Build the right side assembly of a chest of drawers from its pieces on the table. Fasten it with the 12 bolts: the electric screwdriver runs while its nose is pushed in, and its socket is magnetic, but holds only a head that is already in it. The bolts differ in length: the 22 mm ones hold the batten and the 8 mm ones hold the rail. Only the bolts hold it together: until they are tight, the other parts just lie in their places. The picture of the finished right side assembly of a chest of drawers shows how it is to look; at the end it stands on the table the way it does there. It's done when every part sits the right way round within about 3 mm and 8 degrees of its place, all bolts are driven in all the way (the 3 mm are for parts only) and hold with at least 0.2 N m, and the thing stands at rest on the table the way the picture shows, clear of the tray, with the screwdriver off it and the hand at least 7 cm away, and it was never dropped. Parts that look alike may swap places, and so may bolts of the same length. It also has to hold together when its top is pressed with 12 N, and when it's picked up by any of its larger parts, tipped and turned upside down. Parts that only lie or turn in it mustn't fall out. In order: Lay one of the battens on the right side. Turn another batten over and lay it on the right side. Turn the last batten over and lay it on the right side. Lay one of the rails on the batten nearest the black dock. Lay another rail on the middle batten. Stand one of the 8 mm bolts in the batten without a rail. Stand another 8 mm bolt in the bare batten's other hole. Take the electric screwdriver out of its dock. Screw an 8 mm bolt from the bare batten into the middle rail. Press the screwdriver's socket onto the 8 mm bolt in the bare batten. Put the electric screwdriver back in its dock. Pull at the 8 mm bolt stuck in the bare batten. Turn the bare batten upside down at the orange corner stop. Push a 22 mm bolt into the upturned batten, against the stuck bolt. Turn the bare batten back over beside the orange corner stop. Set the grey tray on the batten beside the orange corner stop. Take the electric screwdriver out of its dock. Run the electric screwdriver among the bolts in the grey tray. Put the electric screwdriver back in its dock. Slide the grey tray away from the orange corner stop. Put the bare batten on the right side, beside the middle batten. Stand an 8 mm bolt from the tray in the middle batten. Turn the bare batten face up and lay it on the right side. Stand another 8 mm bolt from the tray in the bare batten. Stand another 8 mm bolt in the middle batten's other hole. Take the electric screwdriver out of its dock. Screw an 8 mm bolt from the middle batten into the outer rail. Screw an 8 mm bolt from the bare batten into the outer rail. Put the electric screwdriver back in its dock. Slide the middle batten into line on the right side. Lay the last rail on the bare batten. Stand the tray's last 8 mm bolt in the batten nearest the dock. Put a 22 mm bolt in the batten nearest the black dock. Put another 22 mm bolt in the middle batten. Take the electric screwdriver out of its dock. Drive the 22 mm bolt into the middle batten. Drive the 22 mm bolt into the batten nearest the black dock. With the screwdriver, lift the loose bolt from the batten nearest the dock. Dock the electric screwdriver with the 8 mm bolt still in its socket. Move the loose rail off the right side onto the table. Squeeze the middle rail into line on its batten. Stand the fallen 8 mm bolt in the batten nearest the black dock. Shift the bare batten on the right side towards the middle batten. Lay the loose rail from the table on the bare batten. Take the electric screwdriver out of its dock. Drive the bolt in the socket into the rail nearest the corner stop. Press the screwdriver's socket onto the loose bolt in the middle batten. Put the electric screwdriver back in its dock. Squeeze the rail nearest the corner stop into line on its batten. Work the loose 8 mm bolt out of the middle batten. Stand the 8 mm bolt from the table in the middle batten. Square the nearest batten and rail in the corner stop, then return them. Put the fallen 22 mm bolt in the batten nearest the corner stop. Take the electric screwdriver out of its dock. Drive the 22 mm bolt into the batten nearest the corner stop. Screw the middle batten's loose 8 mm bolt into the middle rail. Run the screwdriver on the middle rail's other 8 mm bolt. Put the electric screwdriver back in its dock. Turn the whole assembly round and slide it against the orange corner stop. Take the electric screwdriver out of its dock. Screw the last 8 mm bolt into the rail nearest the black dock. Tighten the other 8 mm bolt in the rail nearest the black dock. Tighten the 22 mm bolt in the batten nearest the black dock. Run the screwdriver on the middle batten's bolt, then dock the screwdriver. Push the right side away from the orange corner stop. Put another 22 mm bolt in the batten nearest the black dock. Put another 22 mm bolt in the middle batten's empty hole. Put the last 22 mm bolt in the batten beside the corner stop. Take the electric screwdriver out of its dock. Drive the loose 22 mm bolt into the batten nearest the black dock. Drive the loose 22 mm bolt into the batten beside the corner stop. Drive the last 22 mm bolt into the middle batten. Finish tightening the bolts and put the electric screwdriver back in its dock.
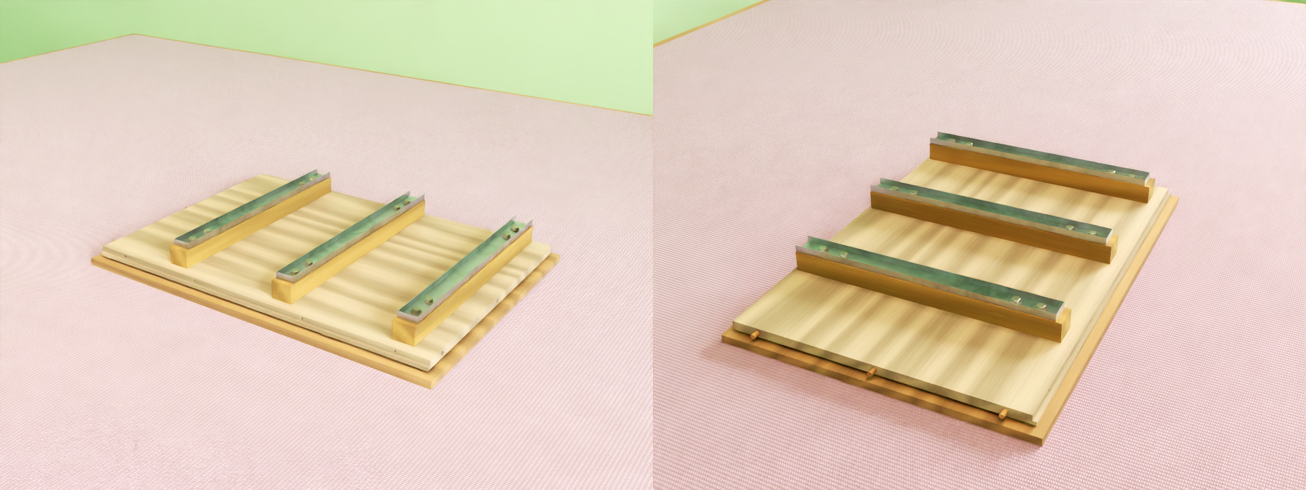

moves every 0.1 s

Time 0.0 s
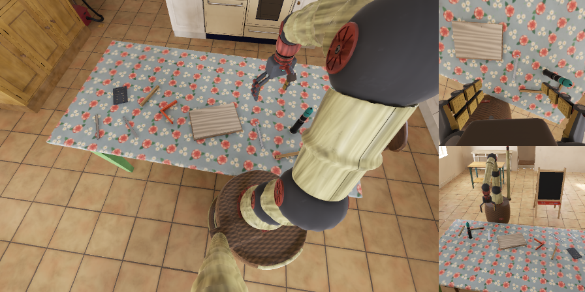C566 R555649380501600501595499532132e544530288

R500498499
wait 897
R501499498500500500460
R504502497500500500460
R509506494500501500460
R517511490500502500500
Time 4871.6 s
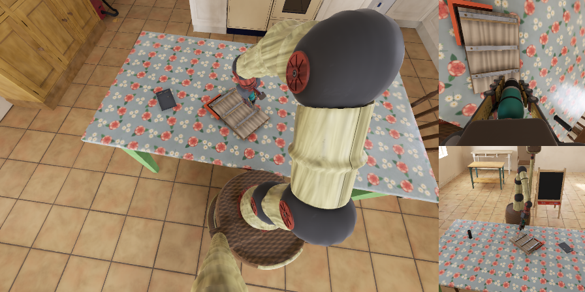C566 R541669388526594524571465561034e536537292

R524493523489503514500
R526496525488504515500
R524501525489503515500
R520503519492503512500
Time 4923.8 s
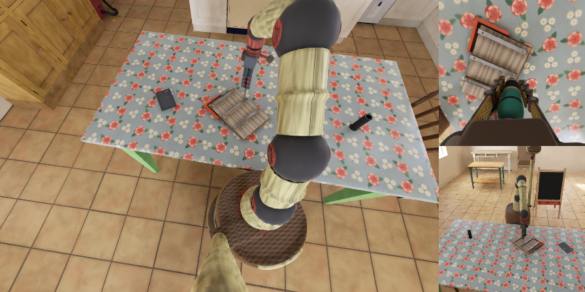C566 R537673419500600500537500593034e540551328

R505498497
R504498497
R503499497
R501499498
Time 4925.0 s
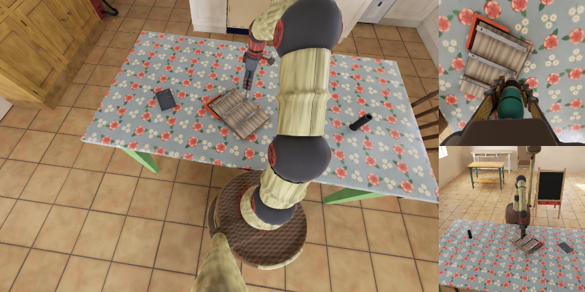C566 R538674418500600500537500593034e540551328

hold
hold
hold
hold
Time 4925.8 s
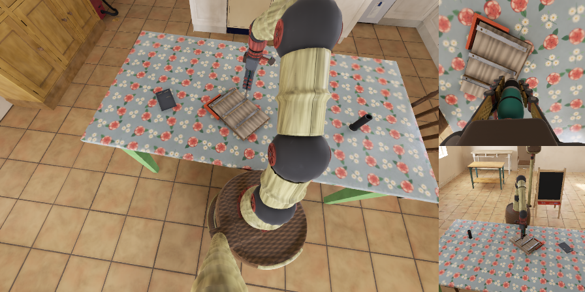C566 R538674418500600500538500593034e541551328

hold
hold
hold
hold
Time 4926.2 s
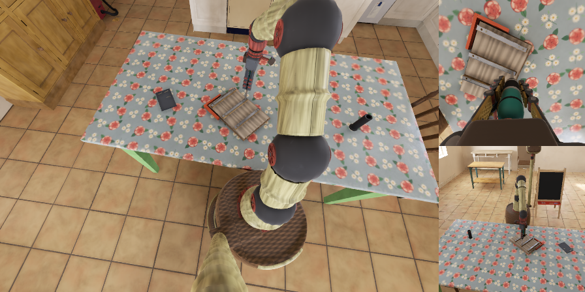C566 R538674418500600500538500593034e541551328

hold
hold
hold
hold
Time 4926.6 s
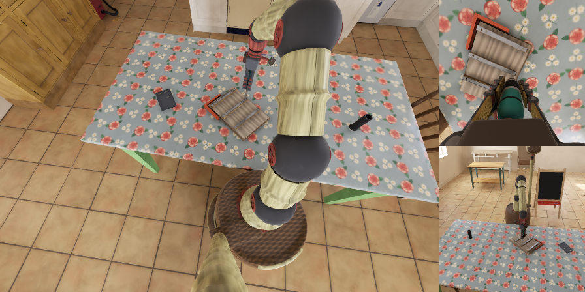C566 R538674418500600500538500593034e541551328

hold
hold
hold
hold
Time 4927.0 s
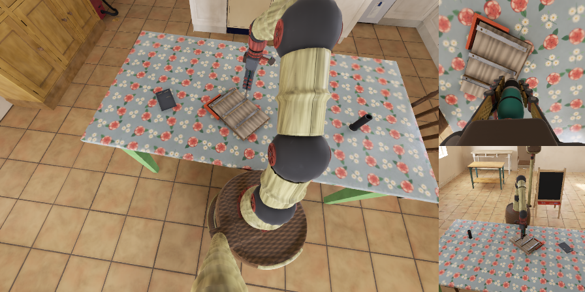C566 R538674418500600500538500593034e541551328

hold
hold
hold
hold
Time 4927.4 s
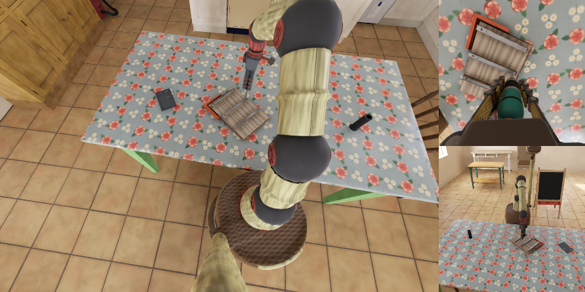C566 R538674418500600500538500593034e541551328

R500499498
R500501498
R499504498
hold
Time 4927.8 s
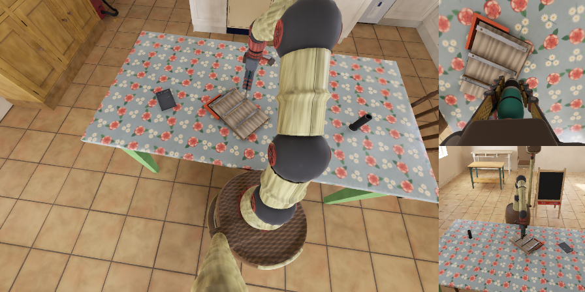C566 R538675418500600500538500593034e540551328

R500503498
hold
R500503498
hold
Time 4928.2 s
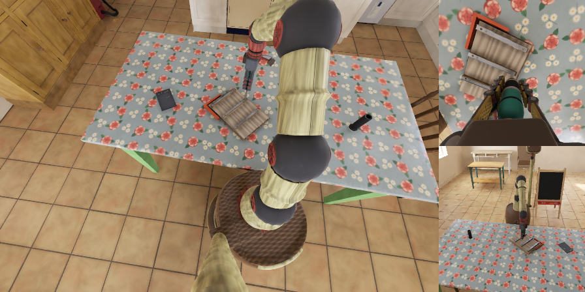C566 R538675418500600500537500593034e540551329

hold
hold
hold
R500502498500499501500
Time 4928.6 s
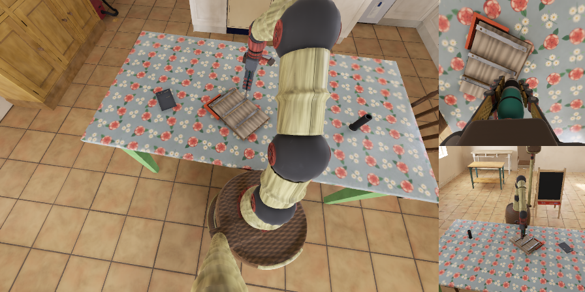C566 R538675418500600500537500593034e540551329

R500500497500496501500
R499495497500494501500
R499481497500495500500
R498471498
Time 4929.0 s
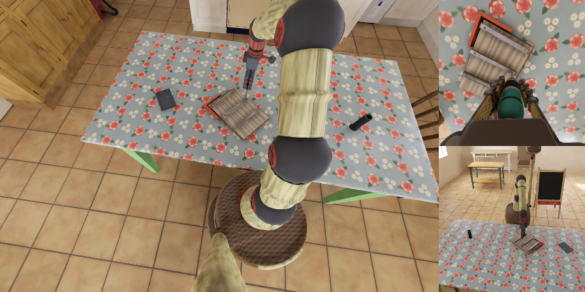C567 R538671417500600500531500595034e540550326

R496472500
R495485500
R496495501
hold
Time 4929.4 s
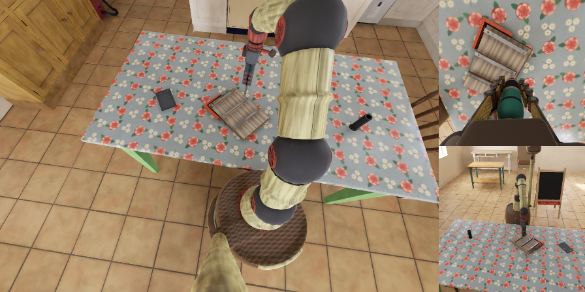C566 R537666418499600500531500595034e540548325

R500497499
hold
hold
hold
hold
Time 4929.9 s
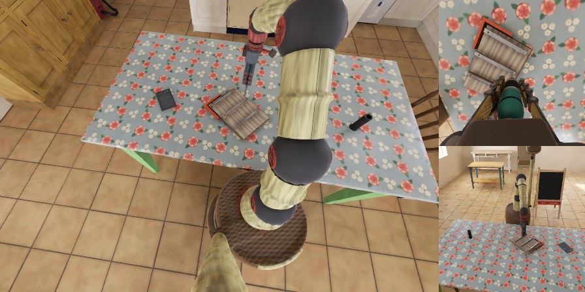C566 R537666418499600500531500595034e540548325

hold
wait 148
R499497497500502500500
R496498495500504500500
R491499491500508500500
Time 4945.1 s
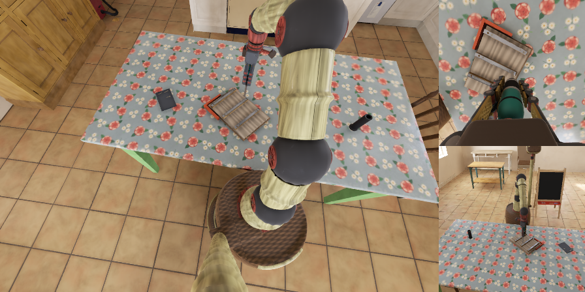C566 R536666417499600500534500594034e540548324

R486499486500513500500
R480499481500518500500
R474500477500522500500
R471501475500525500500
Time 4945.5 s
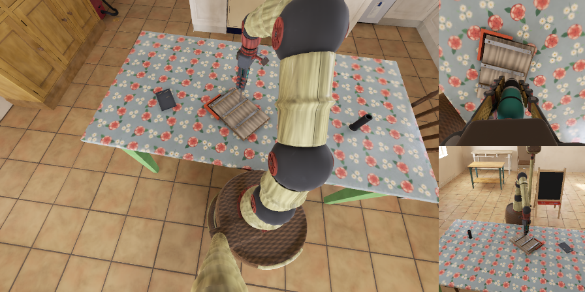C566 R528667410499600500556500583034e537545319

R470501475500526500500
R472501475499525501500
R474502477499524501500
R478503480500521501500
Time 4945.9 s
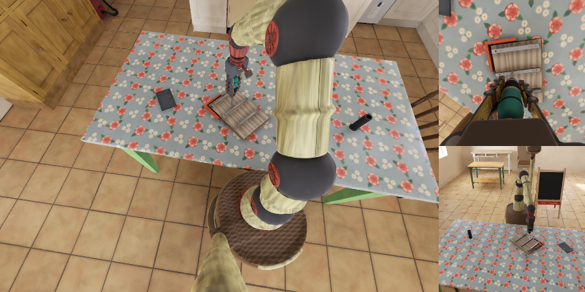C566 R518668402499600501580500560034e533542313

R483504484500516501500
R490504489500511501500
R495504493499506500500
R498502497500503500500
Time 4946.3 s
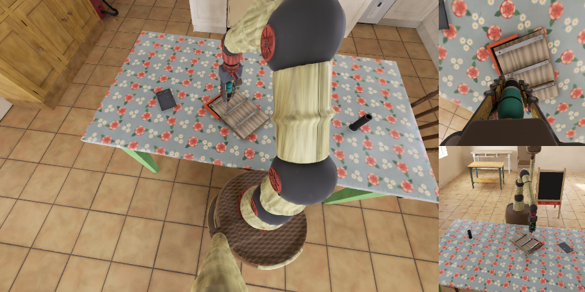C566 R511671396499600501591501541034e531542311

R500500499
hold
hold
hold
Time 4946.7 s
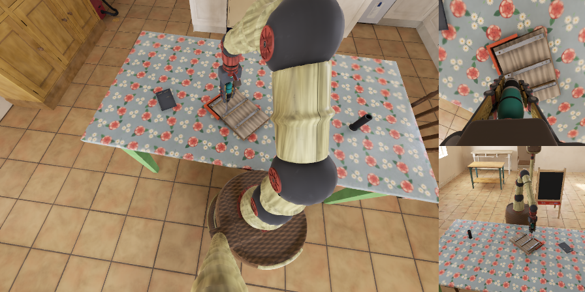C566 R511672396499600501592501540034e531542311

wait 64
R501498498
R501499497
R502499495
R503498494
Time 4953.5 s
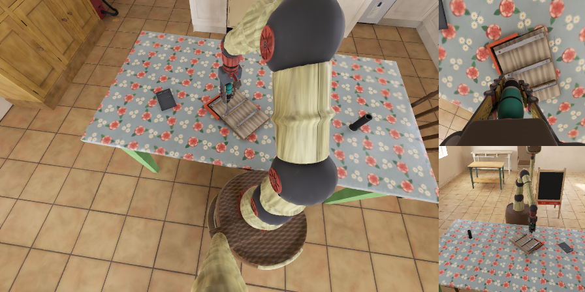C566 R511673395499600501592501540034e531542311

R503499495
R502500497
R501500498
R501500499
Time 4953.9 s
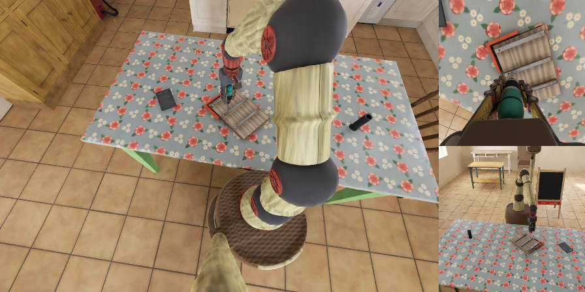C566 R512674394499600501592501540034e531542310

R501500499
R501497499
hold
hold
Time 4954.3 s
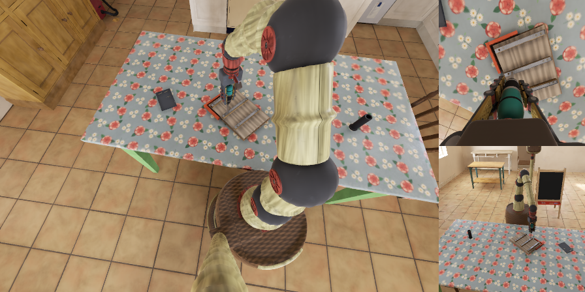C566 R512674393499600501592501540034e531542310

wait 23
R501497499
hold
R501496499
R501496499
hold
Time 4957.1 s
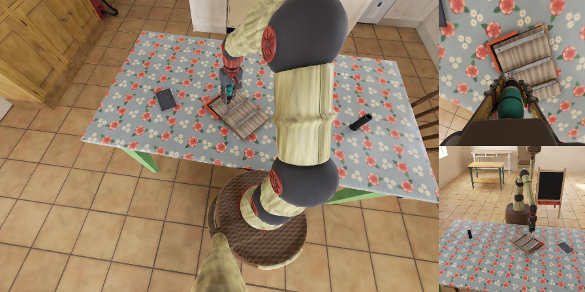C566 R512673393499600501592501540034e531541310

hold
R501498499
R501499499
R501500499
R501500500
R501497499
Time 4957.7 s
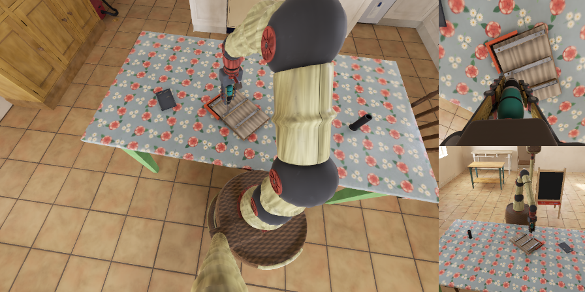C566 R512674394499600501592501540034e531542311

hold
hold
hold
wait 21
R501498500
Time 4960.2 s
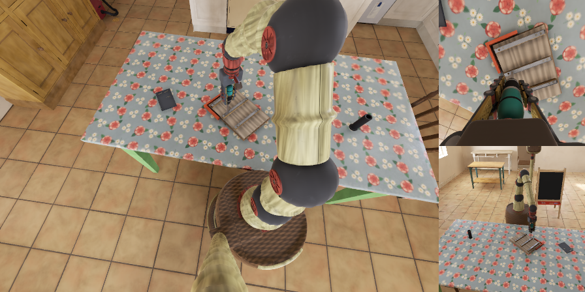C566 R512674393499600501592501540034e531541310

R500497500
R501496500
R501496500
hold
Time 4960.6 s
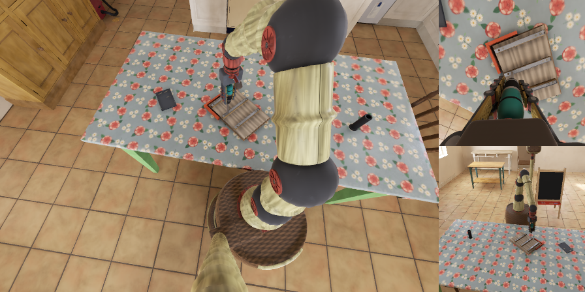C566 R512673394499600501592501540034e531541310

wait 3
R501499500
R501500500
R501500499
R501498499
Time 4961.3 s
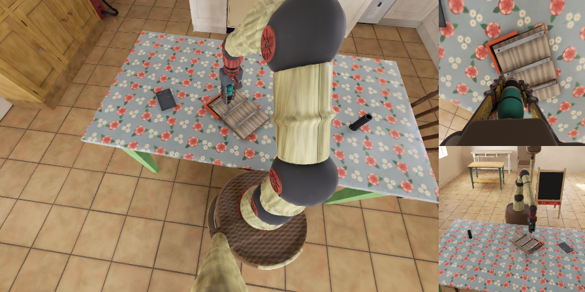C566 R512674394499600501592501540034e531542311

hold
hold
hold
hold
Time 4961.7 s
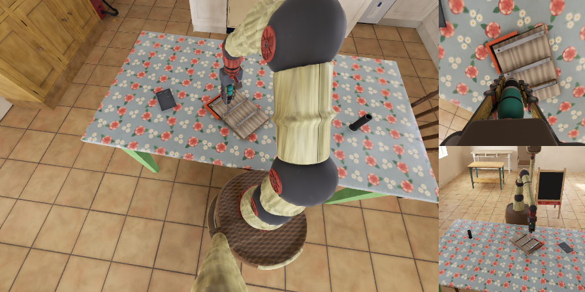C566 R512674394499600501592501540034e531542311

hold
hold
hold
hold
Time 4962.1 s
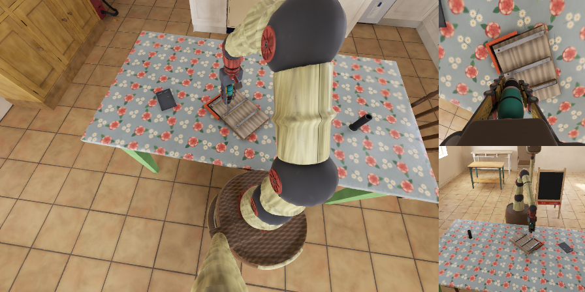C566 R512674394499600501592501540034e531542311

hold
hold
hold
hold
